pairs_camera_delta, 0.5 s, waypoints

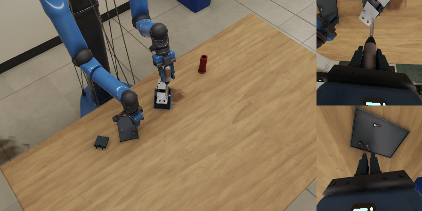R -111 89 1552, 7 53 85, -66 -61 44, 11. L 45 -130 1453, 20 86 47, 91 -34 23, 39. Base. Camera 1359, -1 -58 -81

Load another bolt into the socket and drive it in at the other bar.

R: position x=+1 y=+7 z=+10 rotation rx=-0.1 ry=+0.1 rz=+0.0 grip=-3 | L: position x=+0 y=-1 z=+0 rotation rx=-0.4 ry=+0.1 rz=-0.3 grip=-38 | base forward=+0 left=+0 turn_left=+0.0
